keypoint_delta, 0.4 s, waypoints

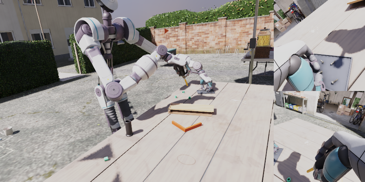R 318 335 1351, 24 93 28, 88 -8 -47, 25, tips 21 35 153, 33 80 154, 8 82 153. L 594 588 1613, -2 100 -6, -53 4 85, 3, tips 24 -41 133, 27 -75 135, 8 -54 93. Base. Camera 1352, -3 31 95, 99 11 0

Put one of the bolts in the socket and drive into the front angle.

R502499499508498495484501509t502526492i499489497m500488495 L509475507498500502502499494t500499500i500500500m500500499 B501499500
